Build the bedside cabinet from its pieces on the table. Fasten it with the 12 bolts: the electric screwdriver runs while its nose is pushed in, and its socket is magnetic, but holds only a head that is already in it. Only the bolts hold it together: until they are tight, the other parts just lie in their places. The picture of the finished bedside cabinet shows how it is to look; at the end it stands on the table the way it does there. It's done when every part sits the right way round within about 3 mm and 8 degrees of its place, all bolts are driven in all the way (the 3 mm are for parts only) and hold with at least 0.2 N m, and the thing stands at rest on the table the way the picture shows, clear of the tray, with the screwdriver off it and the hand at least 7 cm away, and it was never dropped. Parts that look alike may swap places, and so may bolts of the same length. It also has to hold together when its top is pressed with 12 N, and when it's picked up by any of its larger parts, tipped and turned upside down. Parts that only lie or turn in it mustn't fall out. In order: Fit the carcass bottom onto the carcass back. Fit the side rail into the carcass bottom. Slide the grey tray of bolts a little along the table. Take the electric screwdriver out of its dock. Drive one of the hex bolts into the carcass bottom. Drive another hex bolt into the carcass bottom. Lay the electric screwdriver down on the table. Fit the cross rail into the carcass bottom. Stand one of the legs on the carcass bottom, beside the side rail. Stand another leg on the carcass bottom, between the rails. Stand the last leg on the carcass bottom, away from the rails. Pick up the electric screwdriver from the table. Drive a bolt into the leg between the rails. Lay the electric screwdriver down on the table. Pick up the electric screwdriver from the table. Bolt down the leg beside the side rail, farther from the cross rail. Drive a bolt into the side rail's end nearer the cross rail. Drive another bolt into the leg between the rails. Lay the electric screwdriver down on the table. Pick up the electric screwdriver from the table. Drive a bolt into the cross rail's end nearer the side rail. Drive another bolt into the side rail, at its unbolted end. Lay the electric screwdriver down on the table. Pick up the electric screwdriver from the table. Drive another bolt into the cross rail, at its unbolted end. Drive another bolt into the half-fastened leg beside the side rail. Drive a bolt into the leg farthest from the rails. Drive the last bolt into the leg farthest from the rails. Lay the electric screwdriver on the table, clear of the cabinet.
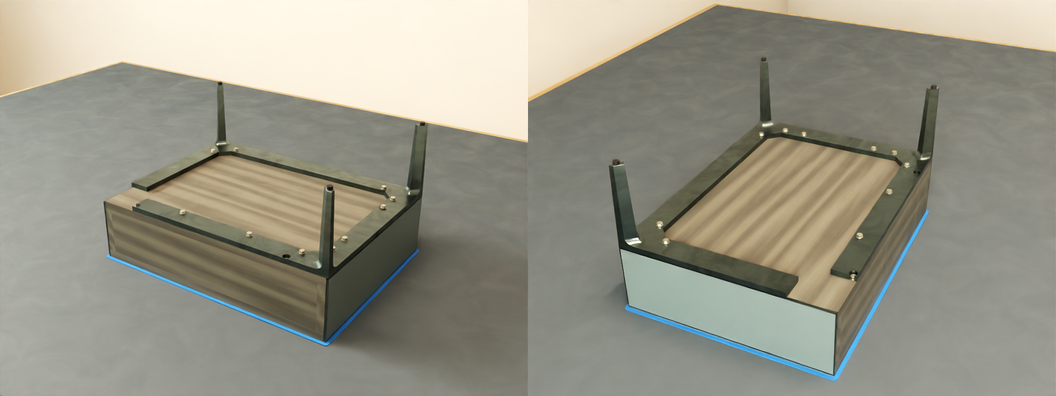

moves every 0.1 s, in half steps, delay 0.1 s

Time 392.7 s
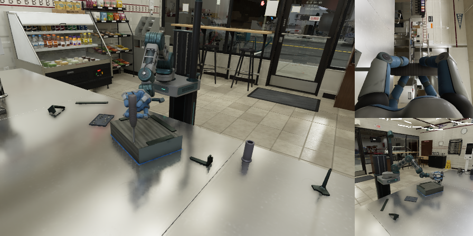C525 R462592467491500400429430506042t500469655i531500655m500530655r469500655e473537578

R500510500m503467481
Rm503467481
R500512500m503467481
Rm503467481
Rm503467481
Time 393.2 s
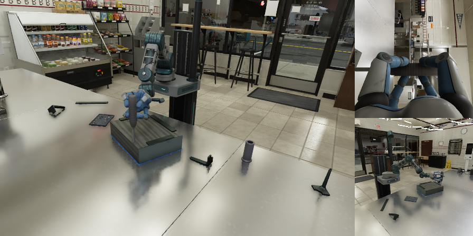C525 R462593467491500400429430506042t500469655i531500655m500530655r469500655e473537578

Rm503467481
Rm503467481
Rm503467481
R500512500m503467481
Rm503467481
